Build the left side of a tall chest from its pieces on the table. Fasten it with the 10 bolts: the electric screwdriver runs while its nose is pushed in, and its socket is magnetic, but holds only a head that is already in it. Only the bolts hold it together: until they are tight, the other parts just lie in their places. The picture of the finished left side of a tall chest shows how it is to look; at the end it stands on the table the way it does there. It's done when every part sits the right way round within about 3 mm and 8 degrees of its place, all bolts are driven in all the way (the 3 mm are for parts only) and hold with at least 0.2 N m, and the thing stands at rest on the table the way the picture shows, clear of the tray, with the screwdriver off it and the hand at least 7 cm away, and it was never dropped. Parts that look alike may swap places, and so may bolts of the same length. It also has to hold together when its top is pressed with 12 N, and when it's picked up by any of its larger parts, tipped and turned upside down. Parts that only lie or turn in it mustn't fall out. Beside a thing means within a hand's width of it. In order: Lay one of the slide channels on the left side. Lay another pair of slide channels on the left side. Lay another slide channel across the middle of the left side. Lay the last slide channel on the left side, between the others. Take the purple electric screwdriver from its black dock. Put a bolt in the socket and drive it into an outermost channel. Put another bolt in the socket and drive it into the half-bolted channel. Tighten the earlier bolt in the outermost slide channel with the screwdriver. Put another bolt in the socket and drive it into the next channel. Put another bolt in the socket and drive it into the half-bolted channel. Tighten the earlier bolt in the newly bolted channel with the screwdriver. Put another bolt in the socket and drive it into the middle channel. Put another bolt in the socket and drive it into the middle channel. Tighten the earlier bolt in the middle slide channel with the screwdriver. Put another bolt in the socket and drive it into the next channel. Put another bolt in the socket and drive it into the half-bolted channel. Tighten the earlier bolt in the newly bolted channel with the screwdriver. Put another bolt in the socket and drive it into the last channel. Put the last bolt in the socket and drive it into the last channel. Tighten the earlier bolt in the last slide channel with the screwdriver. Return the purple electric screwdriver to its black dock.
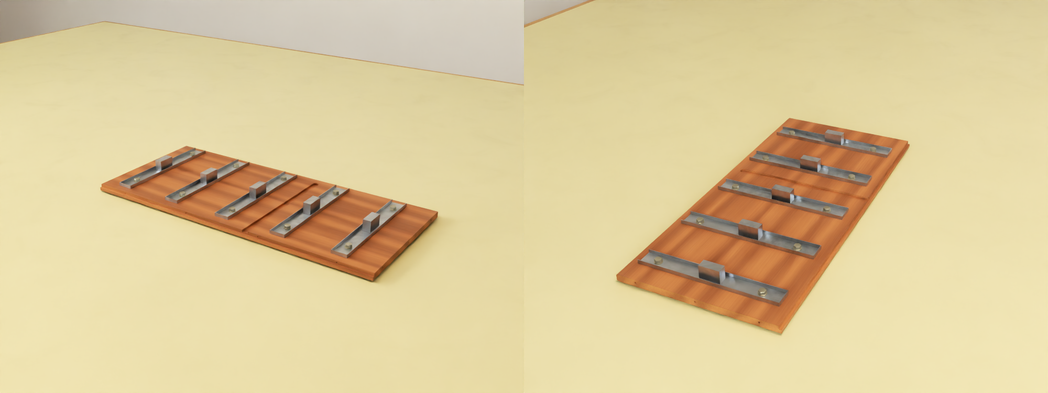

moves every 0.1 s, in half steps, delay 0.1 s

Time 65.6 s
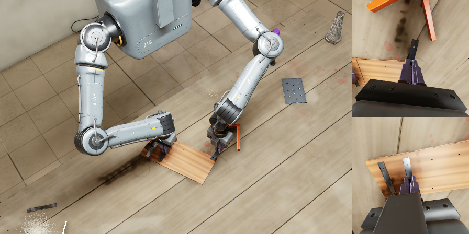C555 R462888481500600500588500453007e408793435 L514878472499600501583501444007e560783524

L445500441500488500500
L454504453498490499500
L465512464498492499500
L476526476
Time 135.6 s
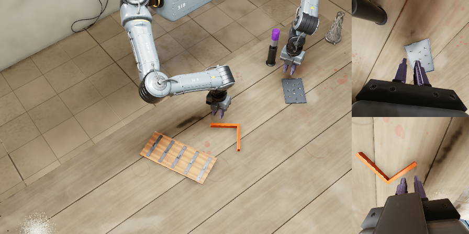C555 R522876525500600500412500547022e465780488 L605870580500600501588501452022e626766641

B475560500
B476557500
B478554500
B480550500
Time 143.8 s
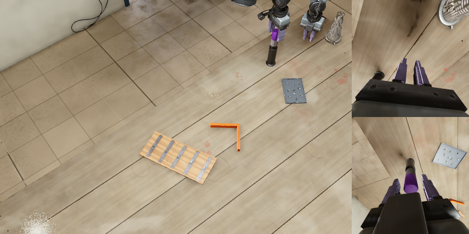C555 R588851608500600500547500412060e543746562 L632870625500600501588501452022e652766687

R500518500
hold
hold
R498500499502500501460
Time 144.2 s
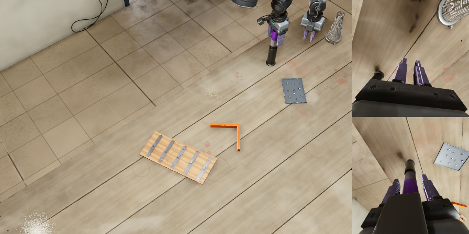C555 R588854608500600500547500412060e544747563 L632870625500600501588501452022e652766687

R500500500500500500460
R500500500500500500460
hold
hold
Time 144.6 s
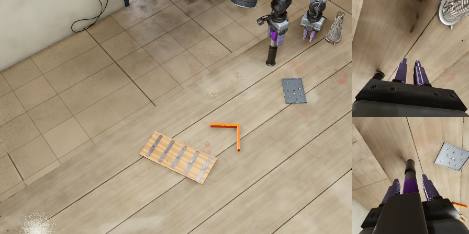C555 R588854608500600500547500412060e543747563 L632870625500600501588501452022e652766687

hold
hold
hold
R500500500500500500460
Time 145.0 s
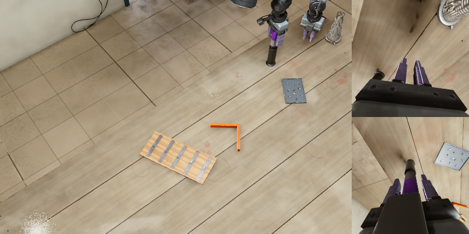C555 R588854608500600500547500412042e543747563 L632870625500600501588501452022e652766687

R500500500500500500465
hold
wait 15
R500492500
R500482500
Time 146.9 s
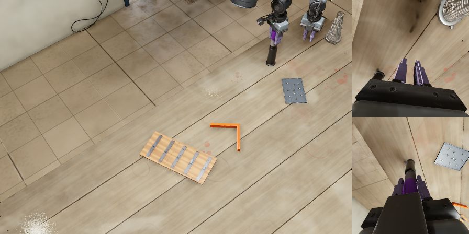C555 R588853608500600500547500412034e543747562 L632870625500600501588501452022e652766687

R500468500
R500454500
R502442499
R502438499
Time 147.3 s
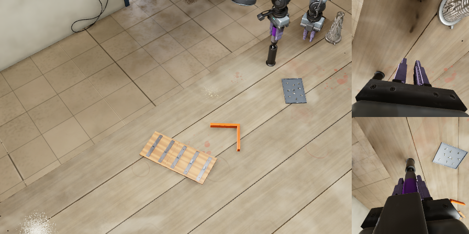C555 R588844608500600500547500412034e542742561 L632870625500600501588501452022e652766687

R502430501
R500422500
R501420498e489446497
R500426500e488432505
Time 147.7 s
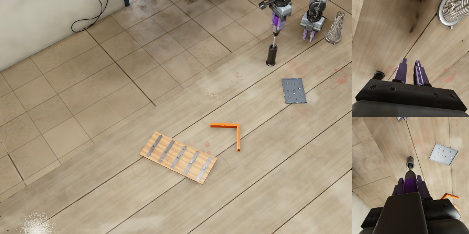C555 R588828608500600500547500412034e540731559 L632870625500600501588501452022e652765687

R501444502e491440508
R499464502
R500480500
hold
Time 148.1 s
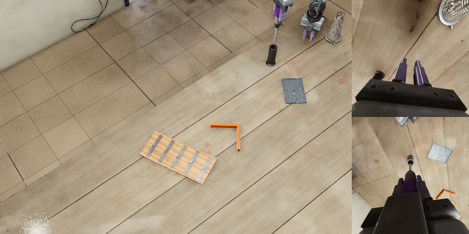C555 R588819608500600500547500412034e538723560 L632870625500600501588501452022e652765686

hold
hold
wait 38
B501496498
B504488492
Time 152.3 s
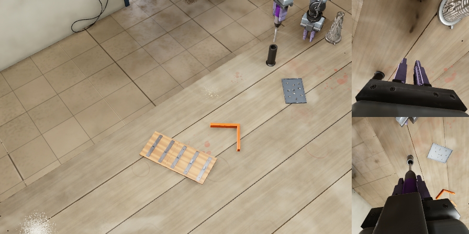C555 R588819608500600500547501412034e538723560 L632870625500600501588501452022e652765686

B508478485
B512468479
B515459474
B517452469
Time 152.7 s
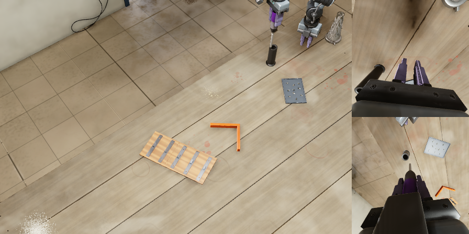C555 R577819591500600500541500409034e524723547 L622870606500600501584501446022e646765665

B518446465
B520441462
B521439461
B520439461
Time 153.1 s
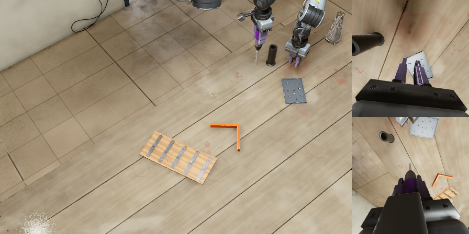C555 R557819566500600500532500405034e496723524 L603870576500600501579501438022e631765628

B519441462
B519445464
B518450467
B515457471
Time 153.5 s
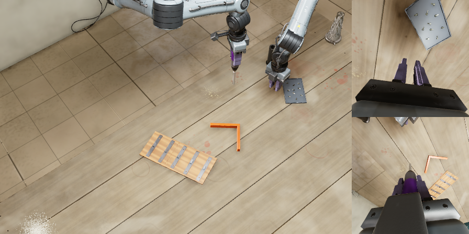C555 R530819538500600500521500402034e466723505 L577870543500600501571501430022e612765593

B512465477
B509474483
B506484489
B502493496
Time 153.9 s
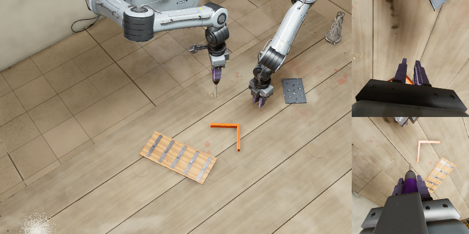C555 R514819524500600500514500401034e451723497 L560870526500600501566501425022e601765576

hold
hold
hold
hold
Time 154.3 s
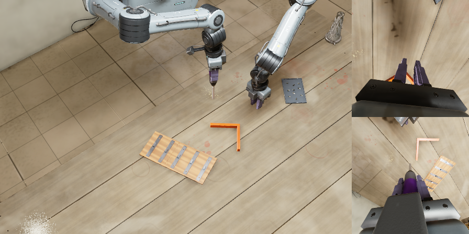C555 R514819525500600500514500401034e451723497 L561870526500600501566501425022e601765577

hold
hold
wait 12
R501498498 L502500501500500500488
R499502489 L506502506500504500500
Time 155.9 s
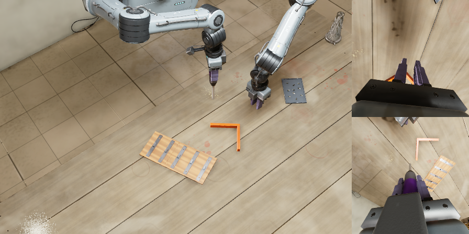C555 R514819525500600500514500401034e450723497 L560870526500600501566501425022e601765577

R497506474 L517502513500508500500
R496510451 L532504524499516502500
R494516429 L546506535501524504500
R491520414 L559508547501532504500
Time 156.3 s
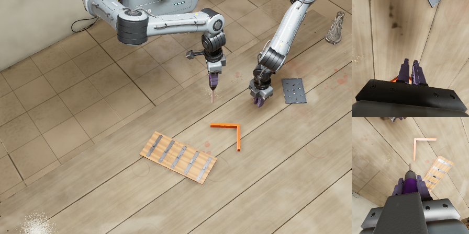C555 R513821516500600501514501401034e447725495 L566871530499600501558501419010e603763584

R489522405 L567510554499536504500
R492524402e483508488 L570510557499536504500
R494526402 L573510556499536504500
R491524399 L574510554499538504500
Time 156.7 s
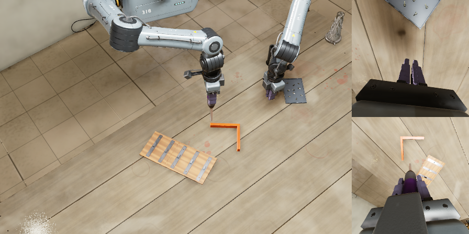C555 R511827495500600501514501401034e443727491 L581873542496600502534503406010e606759599

R488524400 L571510555499538504500
R490522409 L570510557499538504500
R494518423 L572510558497536503500
R496512444e510508503 L566508549497532503500
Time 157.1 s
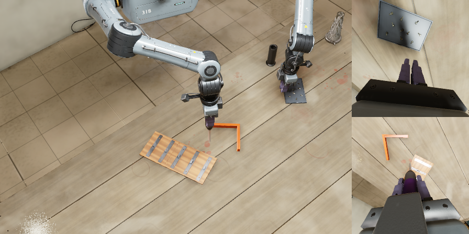C555 R508833474500600501514501401034e442732490 L597875554494600502506502400010e606756610

R498506466 L554506542499528502500
R499502483 L536504528499520502500
R499500496 L522504517498512501500
L510502507
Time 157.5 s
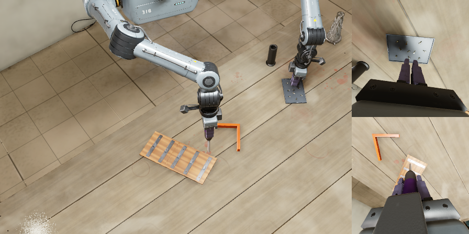C555 R507834468500600501514501401034e443733490 L608876562492600502487501401010e606755614

hold
hold
hold
hold
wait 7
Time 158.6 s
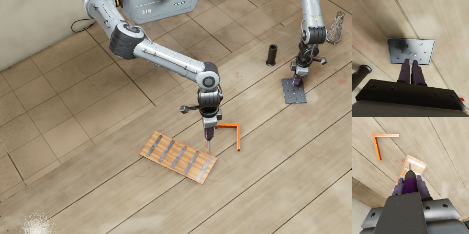C555 R508834468500600501514501401034e443733491 L609876563492600501486500401010e606755614

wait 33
L501502502502506501500
L504504507504514501500
L507510517505528504500
L509518526508544509500
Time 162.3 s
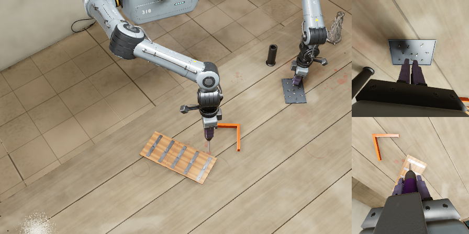C555 R508834468500600501514501401034e443733491 L610878565491599505474503403010e606755613

L512522535510558514500e502510465
L516524538512568516500
L516524536509566517500
L511524533507556517500
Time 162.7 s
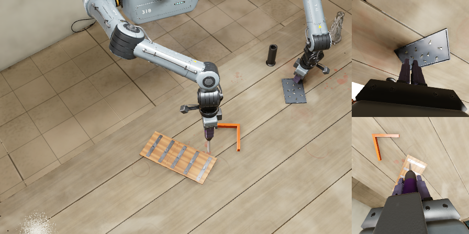C555 R508834468500600501514501401034e443733491 L614884574485597520428503430010e606759604

L509520524505540512500
L506518514504522507500
L502512507501510502500
hold
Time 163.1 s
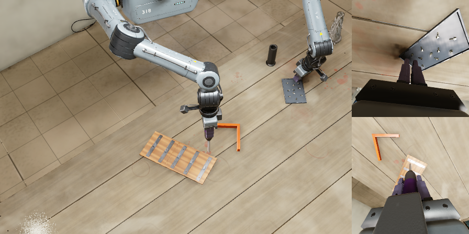C555 R507834468500600501514501401034e443733491 L615887576484595525418501443010e605762599

L500500500500500500500
hold
hold
hold
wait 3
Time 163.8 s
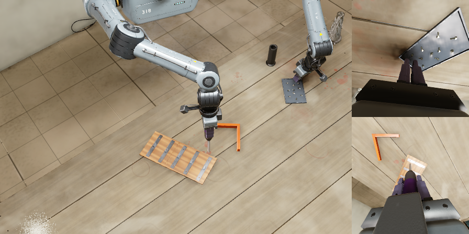C555 R508834468500600501514501401034e443733490 L615887576484595525418501443010e605762599

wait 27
L501504498
L501508498500502500500
L500512500500504500500
L500514500500504500500
L500512500500504500500
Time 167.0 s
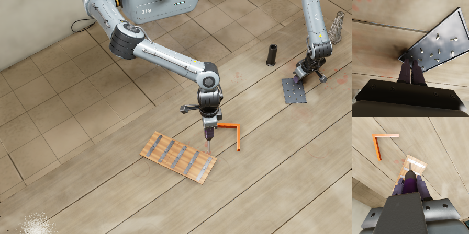C555 R507834468500600501514501401034e443733491 L615889576484595525417501444010e605763598

L500510500
hold
hold
L501502498500500500490
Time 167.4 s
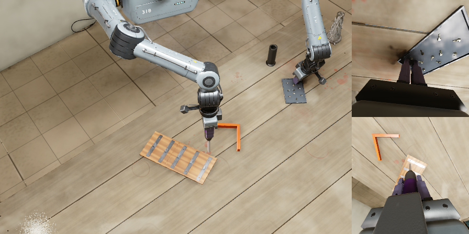C555 R508834468500600501514501401034e443733491 L615891576484595526416501445010e605764597

hold
hold
hold
hold
L500502500
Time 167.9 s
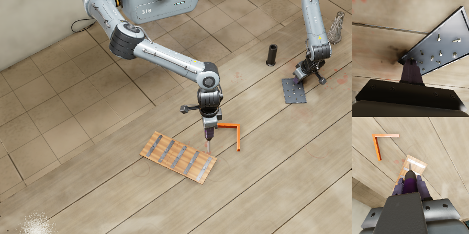C555 R508834468500600501514501401034e443733491 L615891576484595525416501445002e605764597

hold
hold
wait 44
L498494499
L498482499
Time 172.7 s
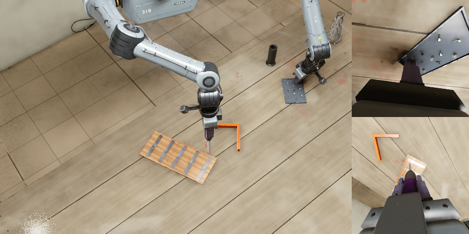C555 R508834468500600501514501401034e443733490 L615890576484595525416501445002e605764597

L500462500
L501442498
L489446488497504503500
L475464473493510508500
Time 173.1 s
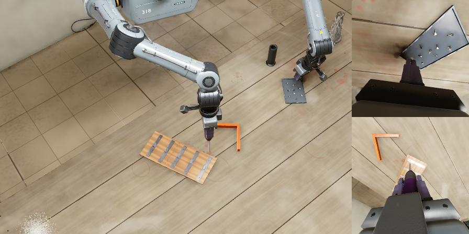C555 R508834468500600501514501401034e443733491 L614881576484596525416500446002e606758604

L456484453487518515500
L441496434480522517500
L428502426476524518500e499500481
L425506425475526520500
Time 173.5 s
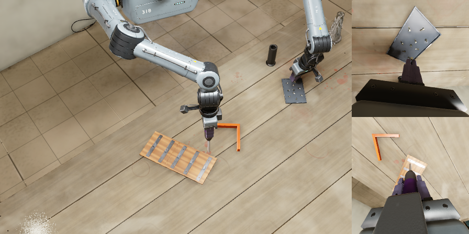C555 R508834468500600501514501401034e443732490 L603878564477596516410485459002e606758602

L426506421473528519500
L426506421472528517500
L425504423470526516500
L425502423469526513500
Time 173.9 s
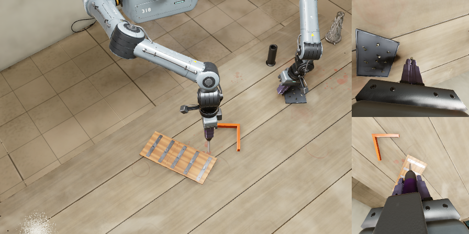C555 R508834468500600501514501401034e443732491 L584879545464593501407465488002e605760596

L426500421469526512500e498510472
L426500421469524512500
L427498424467524511500
L429500424465524510500
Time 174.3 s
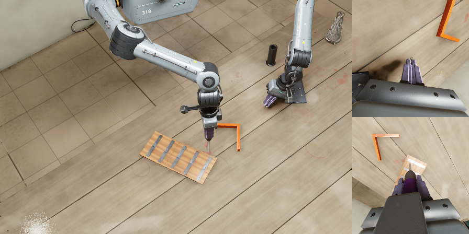C555 R507834468500600501514501401034e443733491 L567879528455588487411457516002e604764589

L429502424466524509500
L429500424467522507500
L428500422465522506500
L427502424463522504500e479526458
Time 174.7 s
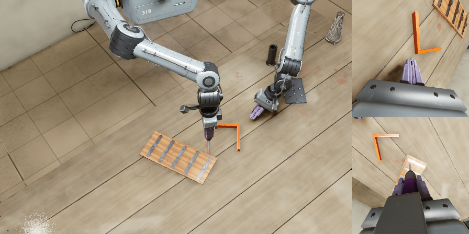C555 R508834468500600501514501401034e443733491 L550879510446580474419459543002e601770581

L429502424463520504500
L430500422462520501500
R500500500 L430500422462518501500
L429500424462516501500
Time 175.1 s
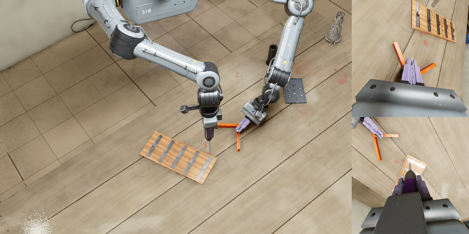C555 R508834468500600501514501401034e443733491 L536879495440571463427471563002e595777571

L432500427463516499500
L432498427463514497500
L440498436468512496500
L452500450474508496500
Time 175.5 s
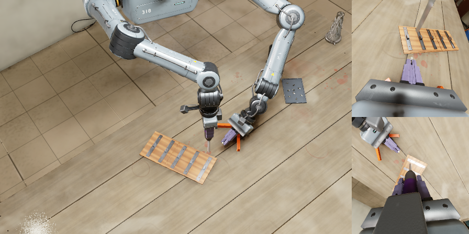C555 R508834468500600501514501401034e443733491 L520879479435560453436491576002e586784562

L465500464484504497500
L469496470490502499500
L473494473
L477494480
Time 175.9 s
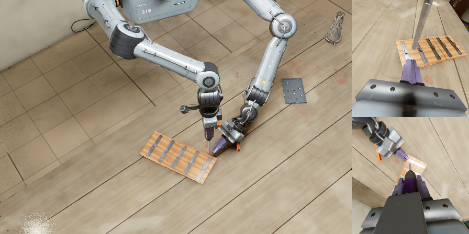C555 R508834468500600501514501401034e443733491 L511878471434555448439501579002e581788558

L486496490500500500500
L497496497
hold
hold
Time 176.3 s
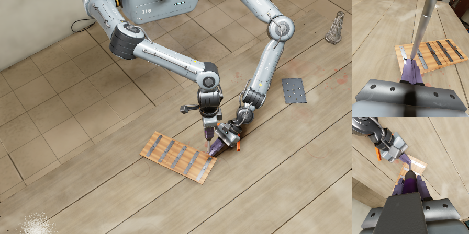C555 R508834468500600501514501401034e443733491 L509878469434555448439501579002e580788557

hold
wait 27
L500498500
L500494500
L500494500
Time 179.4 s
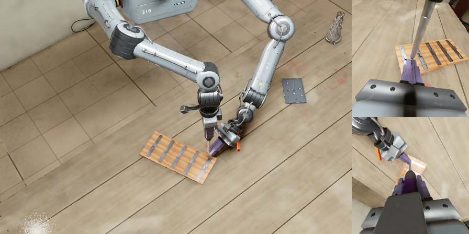C555 R508834468500600501514501401034e443733491 L509877469434555448439501579002e580787557

L500494500
L498494499
hold
L500496500
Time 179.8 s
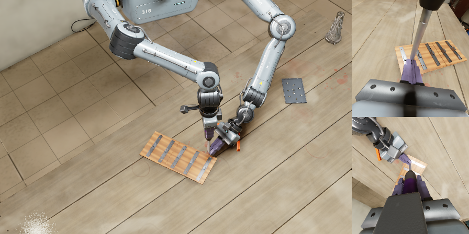C555 R508834468500600501514501401034e443733491 L509876469434555448439501579002e581787557

hold
hold
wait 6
R500500500500496500500
R500500500500464500500
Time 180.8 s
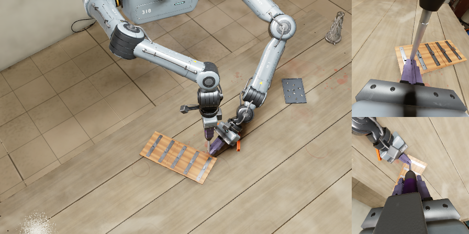C555 R508834468500600501515501401034e443733491 L509876469434555448439501579002e581787557

R500500500498426499500
R500500500498408499500 L501496498
R500498500500406500500
R501498498500406500500e503494503
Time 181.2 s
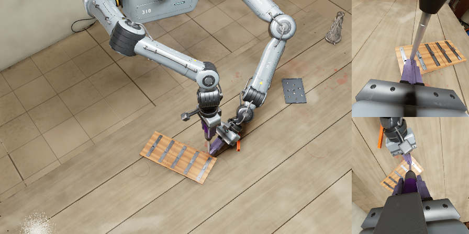C555 R508834468500600500565501424034e445728492 L509875469434555448439501579001e581786557

R500498500500406500500e499504498
R500498500500406500500e500502500
R500500500500406500500e500500500 Le502496494
R500500500500406500500e498502499
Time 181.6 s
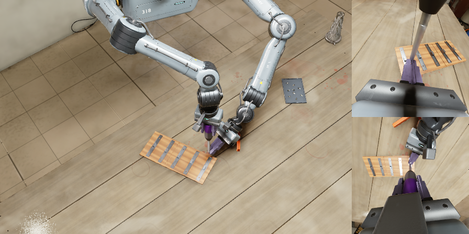C555 R508834468499600500599501487034e445729492 L509875469434555448439501579001e581786556

R501496498500410500500
R501498498500442500500 L500498500
hold
hold
